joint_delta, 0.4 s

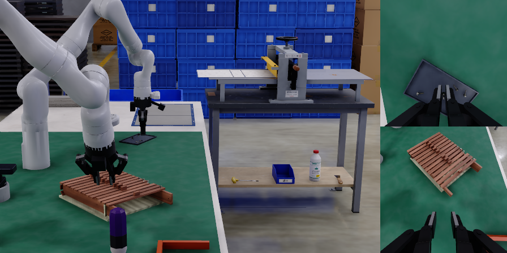R joints -63 37 -65 118 4 46 91, 389 -288 171, 0 50 -86, 100 0 0, 28. L joints -31 46 21 92 -20 46 59, 430 689 49, 0 0 -100, 3 -100 0, 6. Camera 585 -1731 669, 2 97 -24, 100 -2 0

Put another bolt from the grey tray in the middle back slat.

L501498501499501503498494
